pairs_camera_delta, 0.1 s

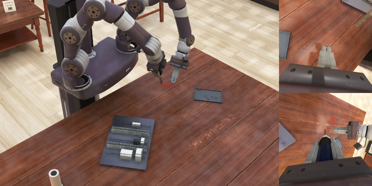R 90 -103 1664, 18 40 90, 40 -86 31, 32. L 178 -68 1860, -28 93 24, -96 -28 -2, 2. Base. Camera 1218, 1 -77 -64

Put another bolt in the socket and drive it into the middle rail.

R: position x=+11 y=-12 z=+15 rotation rx=+2.6 ry=-0.3 rz=-3.5 grip=-32 | L: position x=-19 y=-6 z=-2 rotation rx=-5.2 ry=+7.4 rz=-0.4 grip=-2
